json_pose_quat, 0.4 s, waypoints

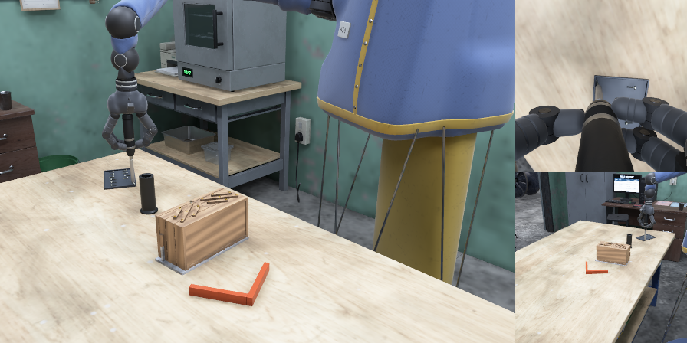R 705 -330 118, 4 -1 -100, 99 -13 4, 18, tips 0 -24 159, 15 18 160, -15 14 160. Base. Camera 939 1100 593, -39 -85 -37, -91 41 0
{"arm": {"position": [0.705, -0.330, 0.118], "rotation": [0.016, 0.751, 0.660, 0.011], "gripper": 0.018, "thumb": [0.000, -0.024, 0.159], "index": [0.015, 0.018, 0.160], "middle": [-0.015, 0.014, 0.160]}, "base": [0.000, 0.000, 0.000]}

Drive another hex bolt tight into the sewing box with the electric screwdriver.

{"arm": {"position": [0.703, -0.329, 0.124], "rotation": [0.015, 0.750, 0.661, 0.012], "gripper": 0.004, "thumb": [0.000, -0.012, 0.153], "index": [0.015, 0.005, 0.153], "middle": [-0.015, 0.005, 0.156]}}
